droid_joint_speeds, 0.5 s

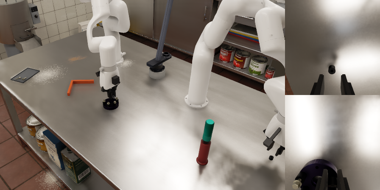R joints 15 15 31 133 -13 33 147, 368 -3 51, 0 2 -100, -100 2 0, 16. L joints 61 -18 -136 129 -20 39 -71, 179 778 68, 0 0 -100, -18 -98 0, 29. Camera 1080 887 861, -59 -55 -59, -68 73 0

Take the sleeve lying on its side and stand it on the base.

[-0.01, 0.00, -0.01, 0.03, -0.01, -0.03, -0.01, 0.86, 0.00, 0.00, 0.00, 0.00, 0.00, 0.00, 0.00, 0.67]
